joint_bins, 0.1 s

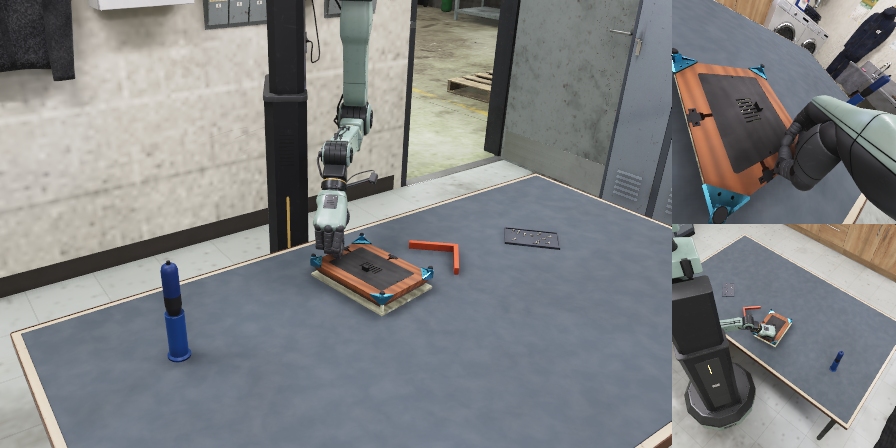R joints 104 -12 110 1 -58 2, 5 -423 40, 4 -5 -100, -26 -96 4, 0, tips 22 47 128, 25 62 131, 8 52 85, -14 49 75. Torso joints 708. Base. Camera -108 -1847 836, 7 89 -44, 100 -7 1

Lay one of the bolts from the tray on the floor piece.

128 128 127 128 129 128 0 128 128 128 128 128 128 128 128 128 128 128 128 128 128 128 128
